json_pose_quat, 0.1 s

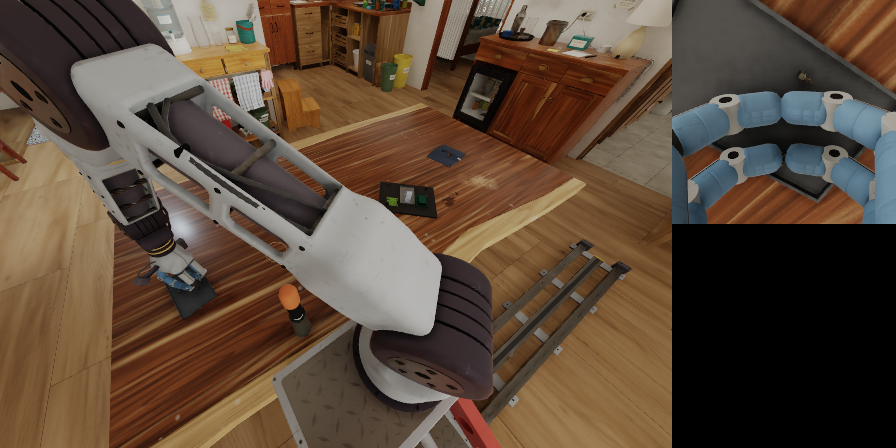R 754 341 770, -11 9 -99, 73 68 -2, 0, tips 19 -8 130, 18 6 130, -18 8 131, -18 -9 131. Base. Head -34 50. Camera 273 147 1383, 53 -36 -77, -56 -83 0
{"arm": {"position": [0.754, 0.341, 0.770], "rotation": [0.066, -0.399, -0.914, -0.019], "gripper": 0.000, "thumb": [0.019, -0.008, 0.130], "index": [0.018, 0.006, 0.130], "middle": [-0.018, 0.008, 0.131], "ring": [-0.018, -0.009, 0.131]}, "base": [0.000, 0.000, 0.000], "head": [-0.595, 0.873]}

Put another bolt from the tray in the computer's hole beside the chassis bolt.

{"arm": {"position": [0.754, 0.341, 0.768], "thumb": [0.019, -0.007, 0.130], "index": [0.018, 0.004, 0.128], "middle": [-0.018, 0.004, 0.128], "ring": [-0.018, -0.005, 0.130]}}
